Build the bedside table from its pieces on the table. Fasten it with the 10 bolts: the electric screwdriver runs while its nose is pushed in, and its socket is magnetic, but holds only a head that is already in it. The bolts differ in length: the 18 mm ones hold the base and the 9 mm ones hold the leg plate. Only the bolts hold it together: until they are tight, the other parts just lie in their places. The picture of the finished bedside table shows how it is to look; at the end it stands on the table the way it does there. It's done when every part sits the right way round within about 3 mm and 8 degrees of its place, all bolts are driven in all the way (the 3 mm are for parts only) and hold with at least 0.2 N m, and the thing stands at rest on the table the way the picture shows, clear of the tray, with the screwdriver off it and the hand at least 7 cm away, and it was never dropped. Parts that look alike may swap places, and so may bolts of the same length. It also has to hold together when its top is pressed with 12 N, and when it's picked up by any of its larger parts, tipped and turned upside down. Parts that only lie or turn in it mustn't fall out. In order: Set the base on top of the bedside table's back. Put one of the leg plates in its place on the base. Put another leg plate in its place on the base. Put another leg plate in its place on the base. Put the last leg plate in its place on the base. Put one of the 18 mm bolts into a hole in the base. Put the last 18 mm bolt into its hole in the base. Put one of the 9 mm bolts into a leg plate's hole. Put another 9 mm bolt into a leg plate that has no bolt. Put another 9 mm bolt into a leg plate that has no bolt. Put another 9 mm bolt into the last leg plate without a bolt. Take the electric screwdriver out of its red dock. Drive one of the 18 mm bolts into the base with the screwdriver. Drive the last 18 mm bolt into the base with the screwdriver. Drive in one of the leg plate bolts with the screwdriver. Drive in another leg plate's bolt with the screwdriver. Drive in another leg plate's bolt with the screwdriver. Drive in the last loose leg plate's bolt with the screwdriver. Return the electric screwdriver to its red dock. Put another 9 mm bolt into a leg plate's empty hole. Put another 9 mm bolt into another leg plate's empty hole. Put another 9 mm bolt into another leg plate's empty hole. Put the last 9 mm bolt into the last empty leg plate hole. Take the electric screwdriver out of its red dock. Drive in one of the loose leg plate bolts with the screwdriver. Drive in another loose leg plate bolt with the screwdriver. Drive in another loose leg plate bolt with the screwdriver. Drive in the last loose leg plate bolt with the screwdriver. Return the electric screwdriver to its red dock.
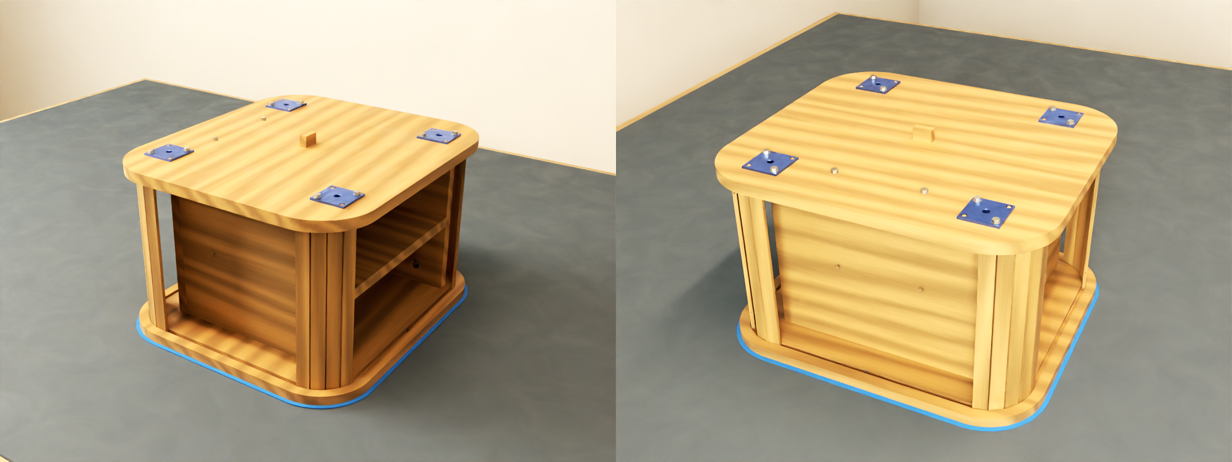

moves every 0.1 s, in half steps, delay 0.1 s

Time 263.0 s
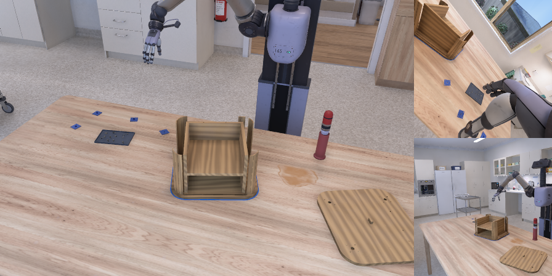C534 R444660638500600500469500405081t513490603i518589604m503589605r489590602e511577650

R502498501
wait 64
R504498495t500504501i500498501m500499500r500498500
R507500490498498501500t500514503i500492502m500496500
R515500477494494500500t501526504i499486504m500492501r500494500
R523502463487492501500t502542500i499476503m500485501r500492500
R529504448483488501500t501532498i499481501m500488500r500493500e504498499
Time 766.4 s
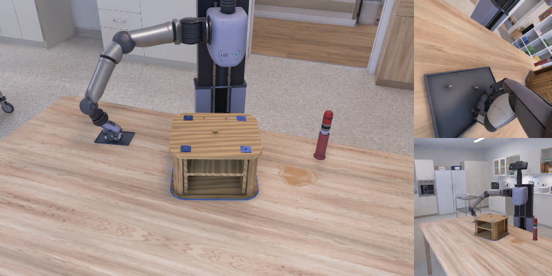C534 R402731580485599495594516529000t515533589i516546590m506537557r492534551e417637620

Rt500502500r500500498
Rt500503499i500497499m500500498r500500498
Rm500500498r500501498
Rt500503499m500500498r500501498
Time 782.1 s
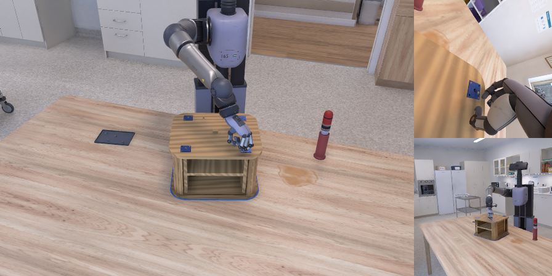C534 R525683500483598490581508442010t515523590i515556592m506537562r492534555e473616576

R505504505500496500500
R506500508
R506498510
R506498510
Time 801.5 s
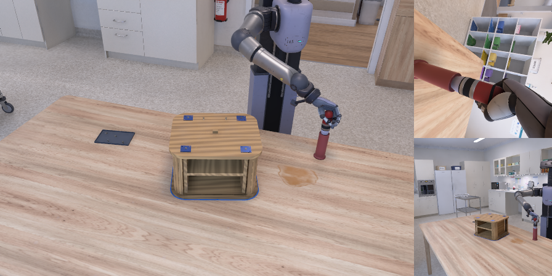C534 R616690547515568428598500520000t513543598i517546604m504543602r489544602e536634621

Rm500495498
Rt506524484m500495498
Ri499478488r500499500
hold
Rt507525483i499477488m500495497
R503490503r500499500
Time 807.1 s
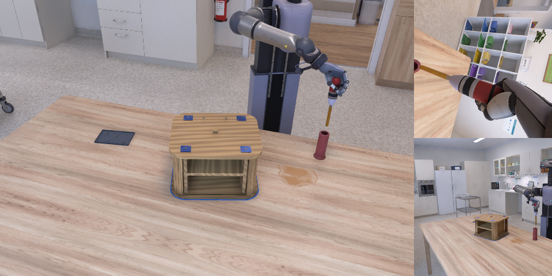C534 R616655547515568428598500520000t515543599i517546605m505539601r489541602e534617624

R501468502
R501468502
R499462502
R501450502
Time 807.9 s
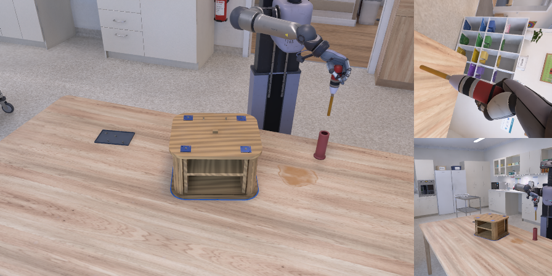C534 R613641547513568428598501518000t515543599i517546605m505539601r489541602e533612625

R400480495501520502500
R381490496502524501500e432500541
R372496497502526501500
R369498501500528500500
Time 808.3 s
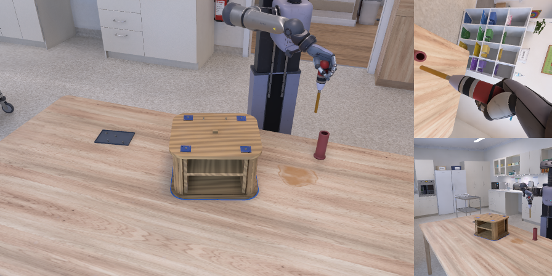C534 R596640546505568427600501507000t515543599i517546605m505539601r489541602e524611631

R367498500500528500500
R368496498499528502500
R369496494501528502500e448514546
R369496492501528502500
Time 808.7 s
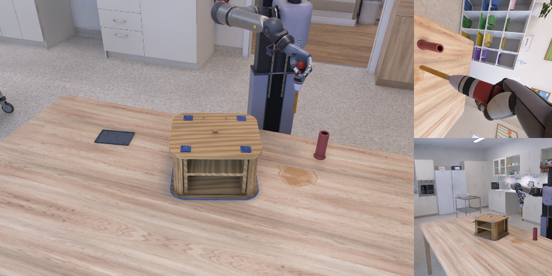C534 R575639545493568427600501492000t515543599i517546605m505539601r489541602e514612639

R369498492502528501500
R369494494500528500500
R368492496500528500500
R368492498499528502500
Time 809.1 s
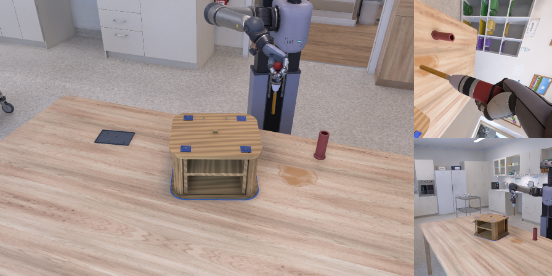C534 R553639543482568429597502477000t515543599i517546605m505539601r489541602e507615645

R365496500501528502500
R364496497501528502500
R367496494502526501500
R377496493500526500500
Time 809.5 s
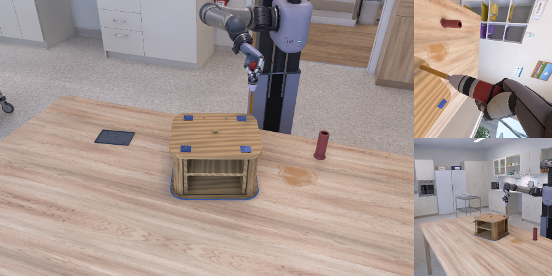C534 R531639542471568432593502463000t515543599i517546605m505539601r489541602e503616650

R396496494500522500500e489514509
R420496496500518500500
R446496499
hold
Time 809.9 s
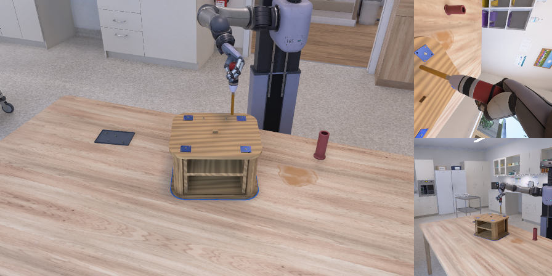C534 R516639541465568435589502454000t515543599i517546605m505539601r489541602e502618651

hold
hold
hold
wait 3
Rt509526481
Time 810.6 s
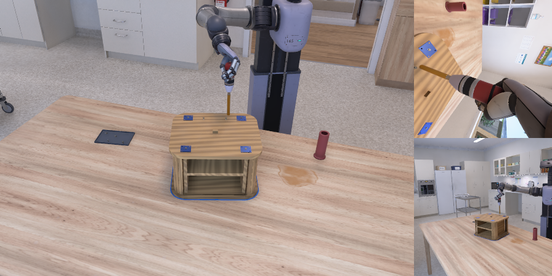C534 R515639541464568436588502453000t515543599i517546605m505539601r489541602e502618651

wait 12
R501498502
Ri499474485
R499500504499500502500
R496502507
R495504509498500501500
R495502509
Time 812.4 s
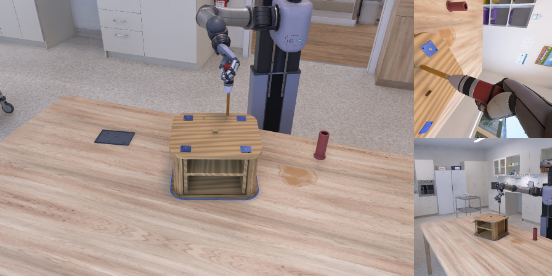C534 R514640541464567435588503453000t515543599i517546605m505539601r489541602e501619652

R498502508
R499506504
R501508504
R501508502
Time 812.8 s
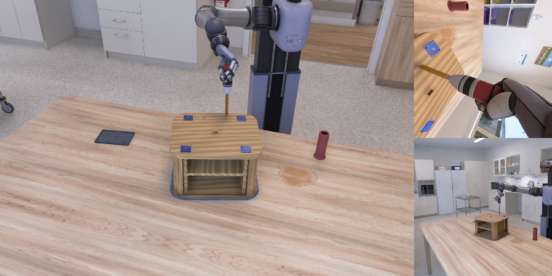C534 R513641542464567435588502453000t515543599i517546605m505539601r489541602e501619653

R501504504
R501502502
R501502502
hold
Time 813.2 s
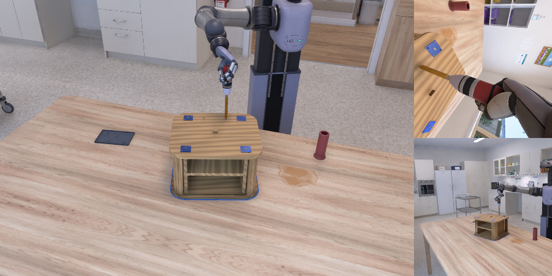C534 R513642542464567435588502453000t515543599i517546605m505539601r489541602e500620653

R503504503
R502506501
R502508501
R502510501
R502512501
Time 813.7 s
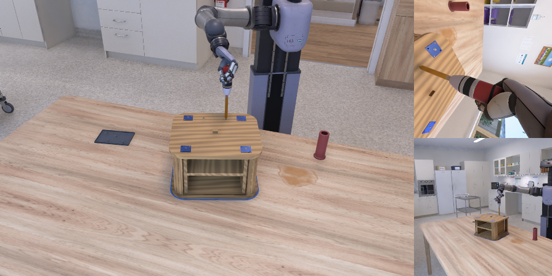C534 R513642542464567435588502453000t515543599i517546605m505539601r489541602e500620653

R502514501
R500514500
hold
Rt510526482
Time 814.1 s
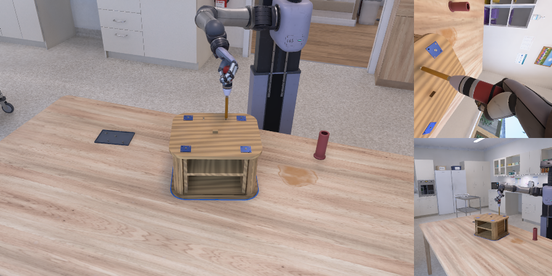C534 R513643542464567435588502453000t515543599i517546605m505539601r489541602e500620653

Rt510526481
hold
hold
hold
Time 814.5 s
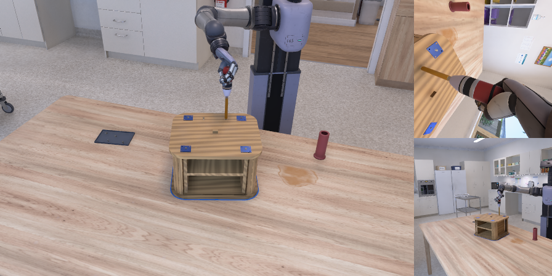C534 R513643542464567435588502453000t515543599i517546605m505539601r489541602e500620653

hold
hold
hold
hold
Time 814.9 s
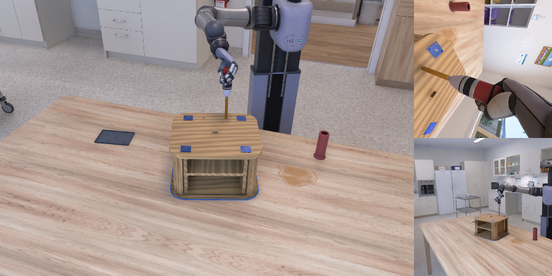C534 R513643542464567435588502453000t515543599i517546605m505539601r489541602e500620653

hold
hold
hold
Rt510526481
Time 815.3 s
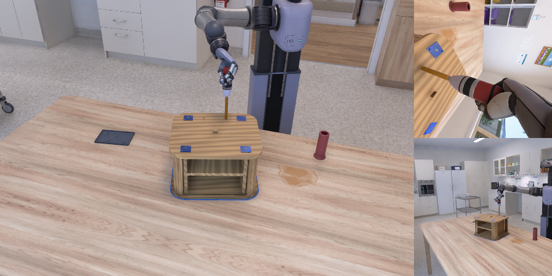C534 R513644542464567435588502453000t515543599i517546605m505539601r489541602e500620653

hold
hold
R501508498
hold
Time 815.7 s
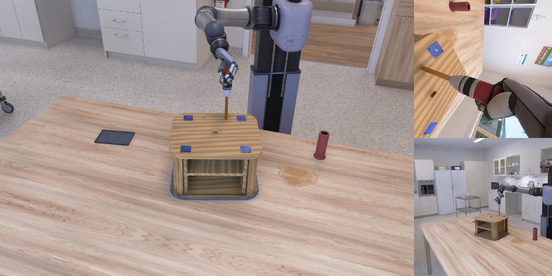C534 R513644542464567435588502453000t515543599i517546605m505539601r489541602e500620653

hold
hold
hold
R502508501
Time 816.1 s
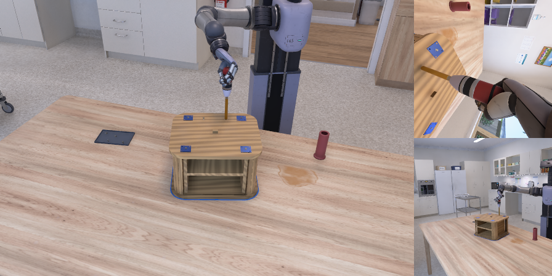C534 R513644542464567435588502453000t515543599i517546605m505538601r489541602e500620653

hold
hold
hold
hold
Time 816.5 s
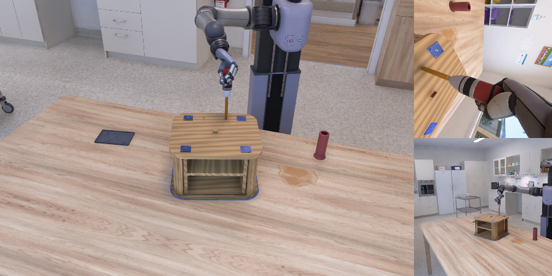C534 R513644542464567435588502453000t515543599i517546605m505538601r489541602e500620653

hold
R500508500
hold
Rt511526481
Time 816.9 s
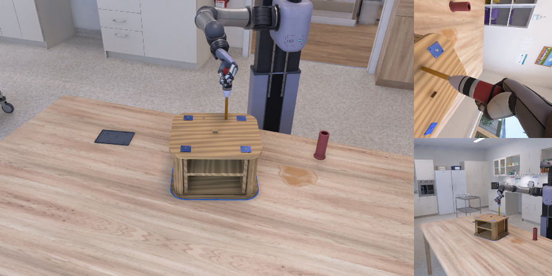C534 R513644542464567435588502453000t515543599i517546605m505538601r489541602e500620653

hold
hold
Ri499474485
hold
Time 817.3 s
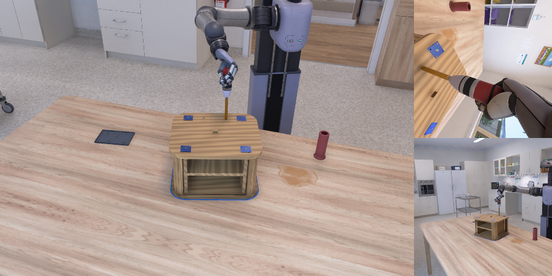C534 R513644542464567435588502453000t515543599i517546605m505538600r489541602e500620653

R502508501
hold
hold
hold
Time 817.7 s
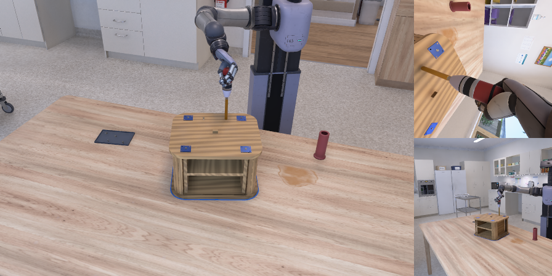C534 R513644542464567435588502453000t515543599i517546605m505538600r489541602e500620653

hold
hold
hold
R501508498
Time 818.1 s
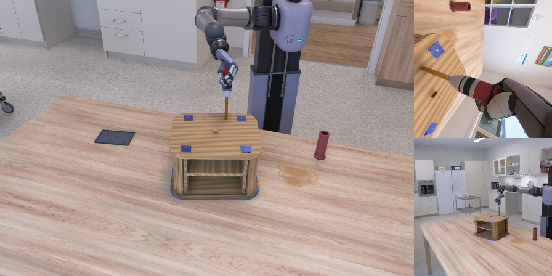C534 R513645542464567435588502453000t515543599i517546605m505538600r489541602e500621653

hold
hold
hold
hold
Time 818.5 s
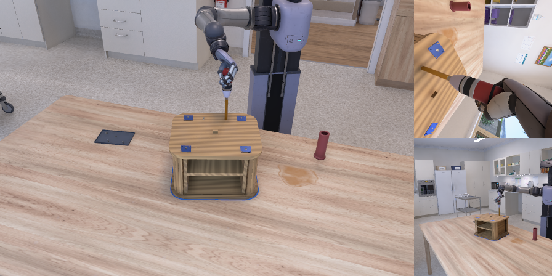C534 R513645542464567435588502453000t515543599i517546605m505538600r489541602e500621653

hold
R502508501
hold
hold
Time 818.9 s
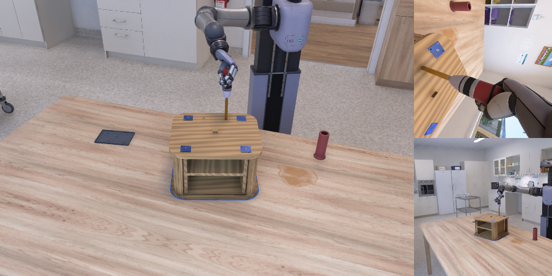C534 R513645542464567435588502453000t515543599i517546605m505538600r489541602e500621653

hold
hold
hold
R500508500499502502500i499473485
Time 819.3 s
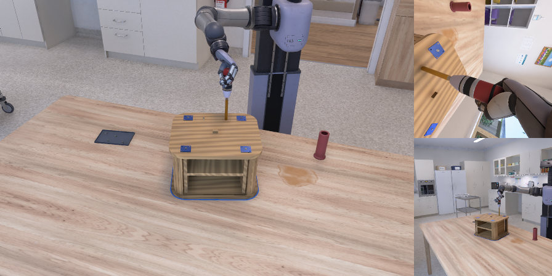C534 R513645542464567435589502454000t515543599i517546605m505538600r489541602e500621653

hold
hold
hold
hold
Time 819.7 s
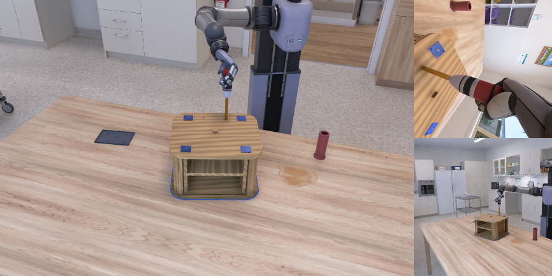C534 R513645542464566435588502453000t516544599i517547605m504538600r489541602e500621653

hold
hold
Rt510525481
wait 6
Re528404504
hold
hold
hold
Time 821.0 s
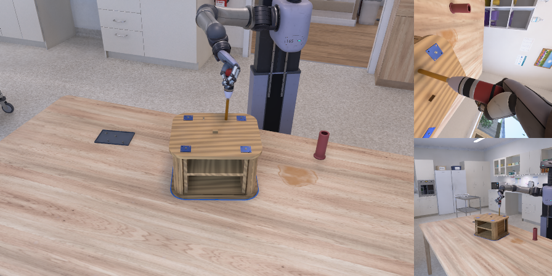C534 R517646541466567434590502456000t515544599i517547605m504538600r489541602e503613653

hold
R487502503
R496496501
R500486500
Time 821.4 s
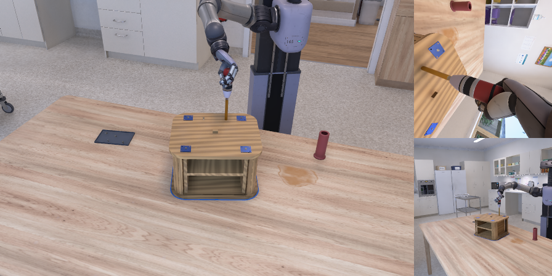C534 R513645542463566435588502453000t516544599i517547605m504537600r489541602e504608654

R500478500
R490474499t509525482
R480466498
R466466501
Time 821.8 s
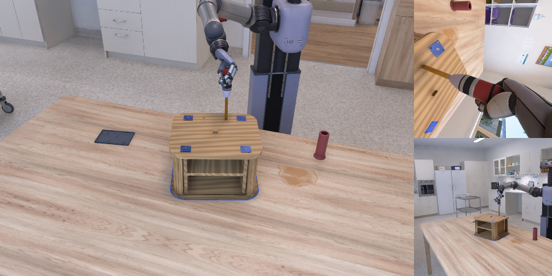C534 R512643541463566435588503453000t517544599i517547606m504537600r489541602e504608654

R456480500r500499500
R447490498i499471484
R443492496
R440494498
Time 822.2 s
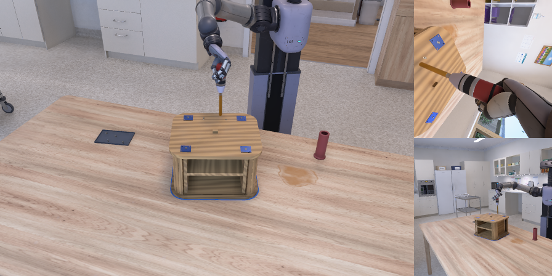C534 R504640541463566435588503453000t517544599i517547606m504537600r489540602e504610653

R442494500
R450496501
R460496501
R475496501
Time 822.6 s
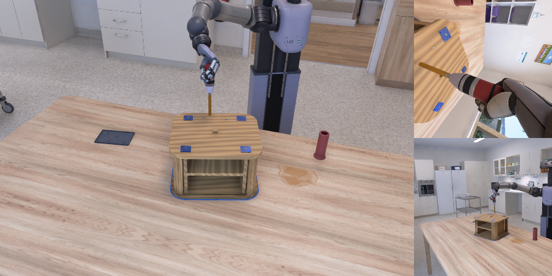C534 R495639540463566435588502453000t517544599i517547606m504537600r489540602e504612651

hold
hold
hold
hold
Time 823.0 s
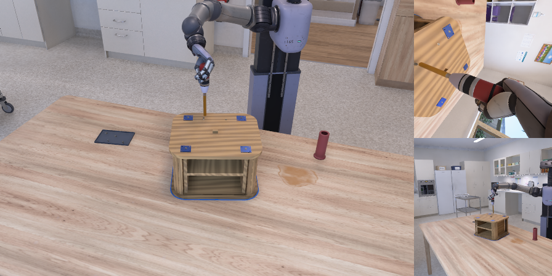C534 R493639540463566435588503453000t517544599i517547606m504537600r489540602e505612650

hold
Rt507524483
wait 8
R501496502
R500496500
R499496498
R499496496
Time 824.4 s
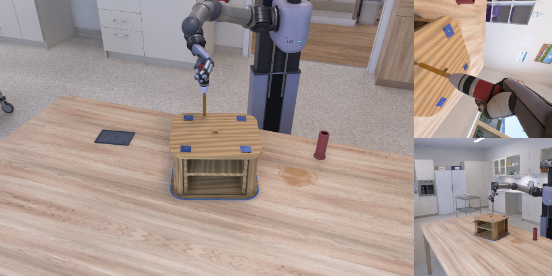C534 R492640539463566435588502453000t517544599i517547606m504537600r489540602e505612650

Rt507524483
R501496498
hold
hold
